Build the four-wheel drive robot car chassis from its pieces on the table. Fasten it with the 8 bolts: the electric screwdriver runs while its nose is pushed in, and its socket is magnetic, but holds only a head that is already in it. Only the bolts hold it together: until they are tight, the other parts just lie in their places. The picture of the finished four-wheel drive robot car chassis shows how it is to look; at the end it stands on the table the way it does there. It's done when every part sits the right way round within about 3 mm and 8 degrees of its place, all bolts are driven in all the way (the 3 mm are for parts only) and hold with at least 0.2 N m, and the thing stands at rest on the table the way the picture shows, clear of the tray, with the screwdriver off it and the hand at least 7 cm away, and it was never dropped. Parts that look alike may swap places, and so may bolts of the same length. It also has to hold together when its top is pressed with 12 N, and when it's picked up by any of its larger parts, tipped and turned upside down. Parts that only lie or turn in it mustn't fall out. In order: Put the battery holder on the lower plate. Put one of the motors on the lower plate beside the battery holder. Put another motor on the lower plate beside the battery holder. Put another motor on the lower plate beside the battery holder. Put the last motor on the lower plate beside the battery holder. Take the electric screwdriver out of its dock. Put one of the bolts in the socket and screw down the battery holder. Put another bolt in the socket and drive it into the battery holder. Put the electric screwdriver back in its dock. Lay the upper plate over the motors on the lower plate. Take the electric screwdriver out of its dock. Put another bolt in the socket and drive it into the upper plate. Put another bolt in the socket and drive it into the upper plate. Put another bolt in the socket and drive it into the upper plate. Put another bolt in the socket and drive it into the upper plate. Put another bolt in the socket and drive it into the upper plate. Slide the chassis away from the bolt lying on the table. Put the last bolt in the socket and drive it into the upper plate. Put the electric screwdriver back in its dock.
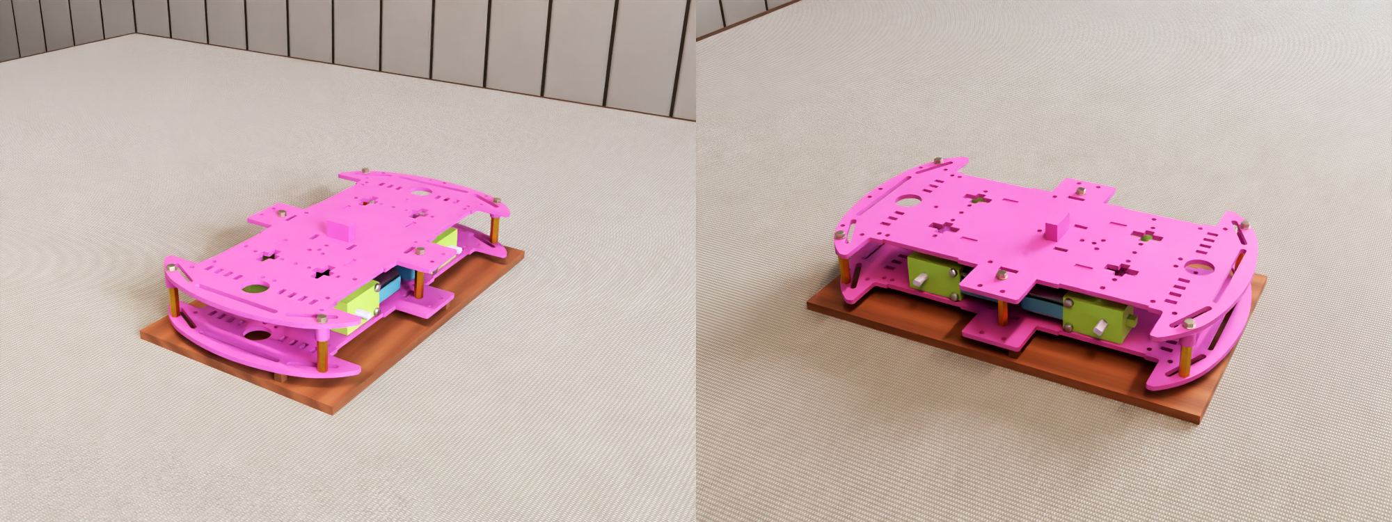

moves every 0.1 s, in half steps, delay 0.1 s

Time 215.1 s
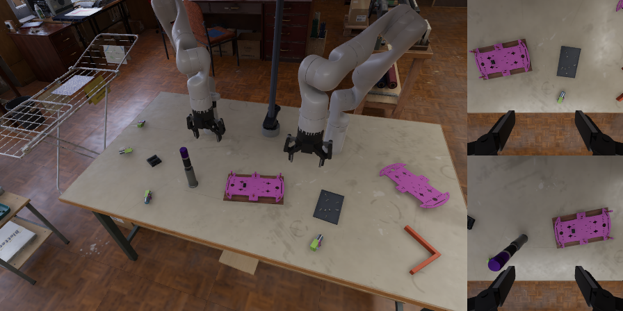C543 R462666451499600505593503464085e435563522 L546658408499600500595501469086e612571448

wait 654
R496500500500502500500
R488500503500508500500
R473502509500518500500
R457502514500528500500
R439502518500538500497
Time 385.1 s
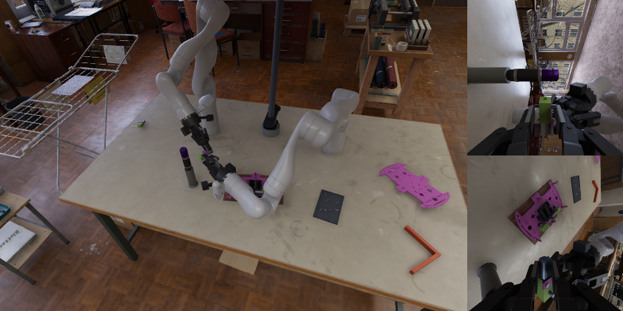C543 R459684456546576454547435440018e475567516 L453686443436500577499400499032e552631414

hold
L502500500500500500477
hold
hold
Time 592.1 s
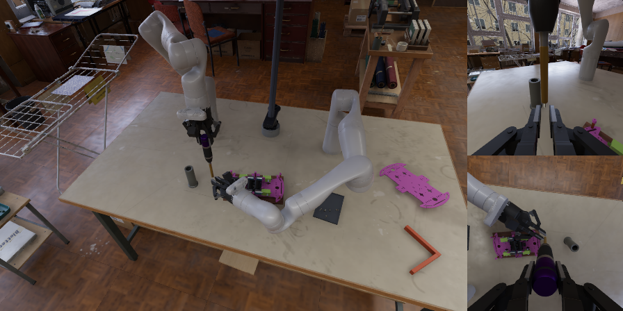C543 R461652433501600496403502525031e424575502 L464700430436521573575498566013e587665396

R508494501 L529494465498498500500
R518502504 L536496459498496498500
R537510507 L549500443496494496500
R555516509 L558504432493490495500
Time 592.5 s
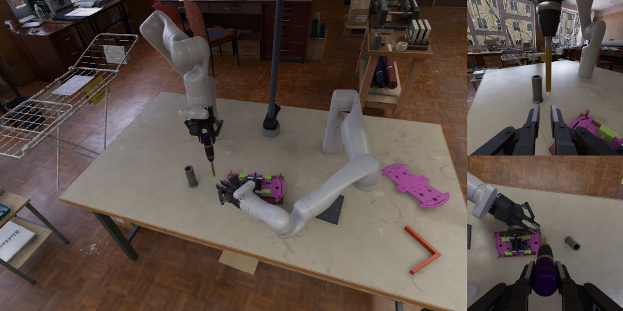C543 R463652433501600496403502525031e425575501 L470699422434523572573498568017e592663395

R575522511 L571506423491488495500
R588526514 L575504425491488495505
R596530517e536506479 L580504426493486493500
R596530517 L584504428493486493500
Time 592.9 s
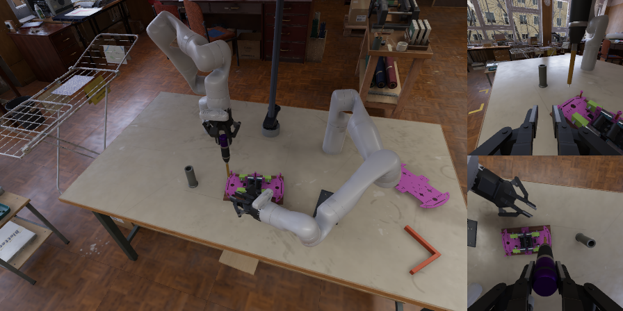C543 R479657436501600496403502526031e432575499 L485700406429529564567500574022e605658394

R596530517 L588500432493488493500
R596530517 L589500436493488493505
R588536516498500500500 L589500440493488493500
R578542513e538516474 L591500441493488491500
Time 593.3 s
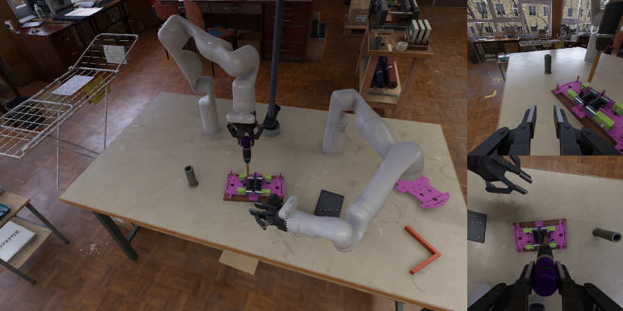C543 R500664439501600496403502525031e442577493 L504700392425536555559500580027e620653396

R553550509 L593502445493486491500
R531550505 L598500447491486493505
R510542501500500498500 L600504453493488493500
R502532500 L601498459493488491500
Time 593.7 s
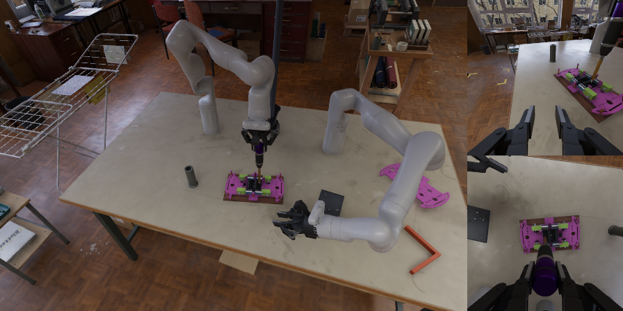C543 R510675441500600495403502525031e448580488 L524701381422543546551501586032e635647400

R498516498 L603500462493486491503
R498506500 L605500466493486491505e569478534
L608504470495486490500
L606498474495486490503
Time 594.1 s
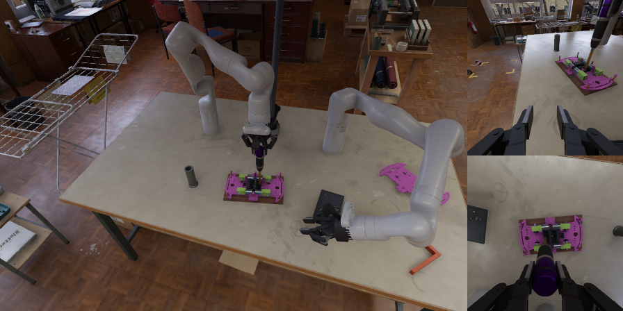C543 R510679441501600495403502525031e448581487 L546701373421550536542502591037e649641406

L607500480495486490500
L609502488495488490503
L612502492495486490500
L610500496495486490503
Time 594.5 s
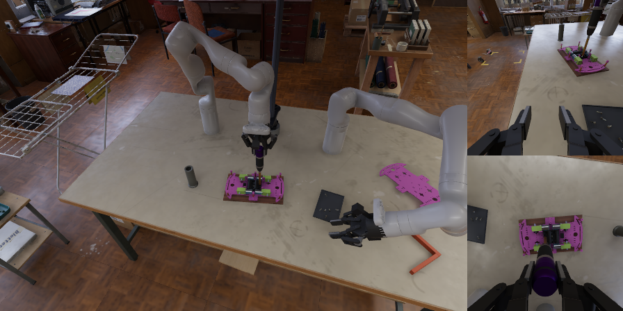C543 R510678441501600495403502525031e448581487 L568701369422557525533503594043e663636415

L608500500497486488500
L609500504497486488503
L607500508497486488500
L610502512497486488500
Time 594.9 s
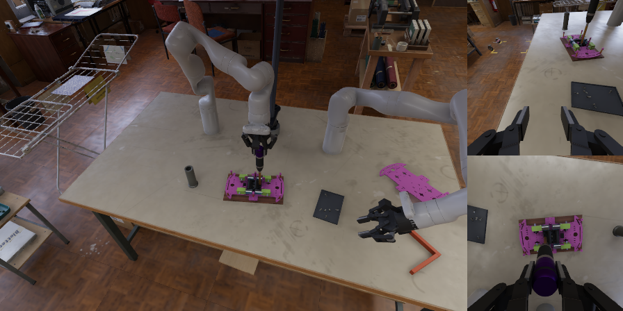C543 R510678441501600495403502525031e448581487 L591701369424564515523504597049e674629427

L606500518497486488500
L609502524497484488505
L605500529497484488500
L605500531497486488500
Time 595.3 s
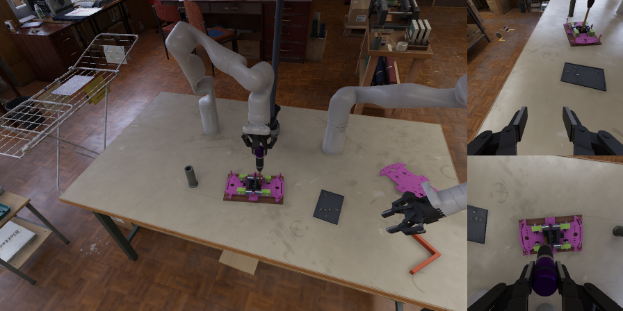C543 R510678441501600495403502525031e448581487 L614702374429570505512505599054e683623441

L604498537499486488500e533476573
L602502543499484488500
L597502547499484488500
L597502553499484488505
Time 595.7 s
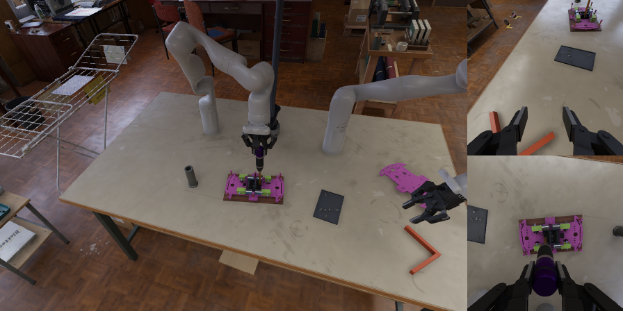C543 R510678441501600495403502525031e448581487 L635702382435576496501506600054e690617456

L596500560499484488500
L594500564501484486500
L588500566501484486496
L587502568501484486500
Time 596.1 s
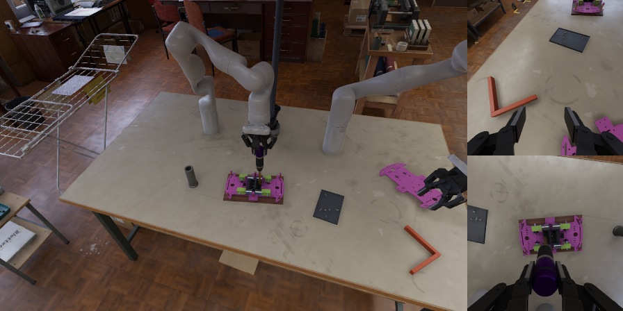C543 R510678441501600495403502525031e448581487 L655702394443581489490507599059e693610473

L583504575501484488500
L575502577501484488500
L570504584501482486500
L566506586503482486500
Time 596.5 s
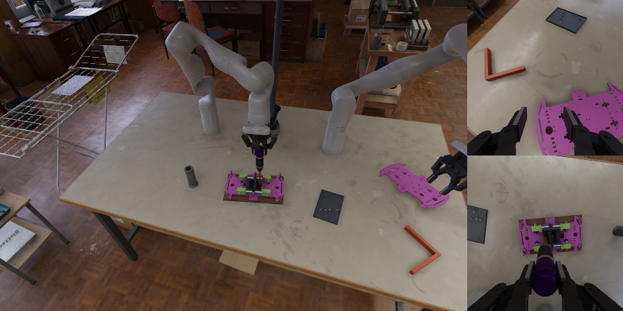C543 R510678441501600495403502525031e448581487 L672703410453586483479508597056e692603490

L562514589503482488500
L557520591503484488500
L551524594505484486500
L545526592505482486500
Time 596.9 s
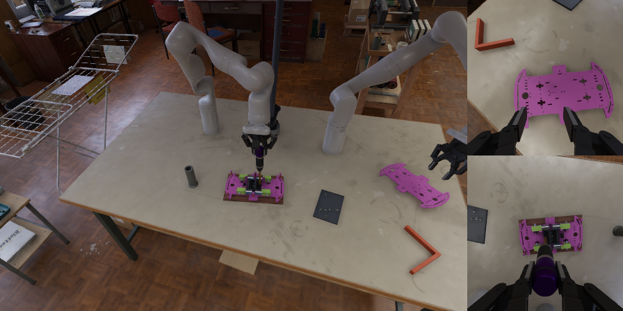C543 R510678441501600495403502525031e448581487 L685706429463591479467509594056e688597506

L531536575503484490500
L515550553501490492500e499506534
L500550522502496496500
L497538508502496498500
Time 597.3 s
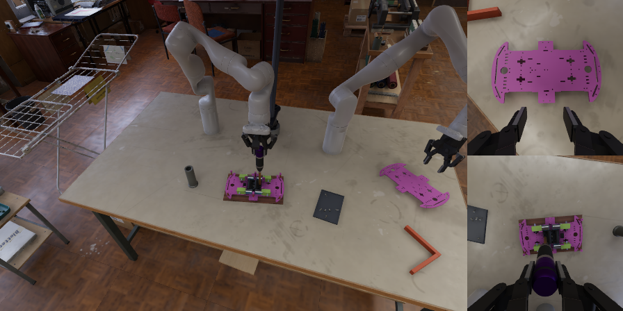C543 R510678441501600495403502525031e448581487 L690715442472593478459510591056e684595517

L496520496
L496508498
hold
hold
